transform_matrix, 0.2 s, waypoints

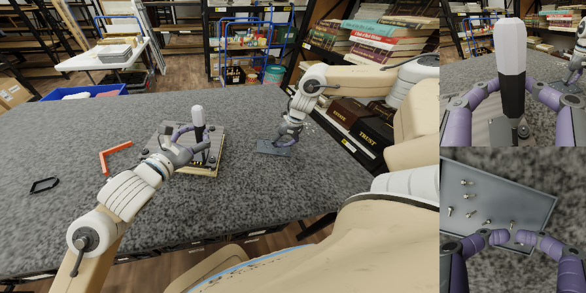R 366 -509 781, 7 -4 -100, -41 -91 1, 5, tips 0 -11 130, 0 11 131. L 420 -152 982, 57 -81 -11, -82 -57 1, 25, tips 0 21 145, 0 -21 146. Base. Head -29 46. Camera 103 -42 1255, 61 -34 -72, -49 -87 0
right matrix: 0.908 -0.413 0.066 0.366 -0.411 -0.911 -0.045 -0.509 0.078 0.014 -0.997 0.781; gripper: 0.005; thumb: 0.000 -0.011 0.130; index: 0.000 0.011 0.131
left matrix: 0.071 -0.819 0.569 0.420 -0.087 -0.574 -0.814 -0.152 0.994 0.008 -0.112 0.982; gripper: 0.025; thumb: 0.000 0.021 0.145; index: 0.000 -0.021 0.146
base: 0.000 0.000 0.000
head: -0.513 0.796

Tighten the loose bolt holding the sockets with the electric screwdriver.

right matrix: 0.912 -0.406 0.067 0.366 -0.404 -0.914 -0.034 -0.509 0.075 0.003 -0.997 0.780; index: 0.000 0.010 0.131
left matrix: 0.084 -0.820 0.566 0.421 -0.086 -0.572 -0.815 -0.152 0.993 0.019 -0.119 0.979; gripper: 0.011; thumb: 0.000 -0.010 0.130; index: 0.000 0.023 0.121
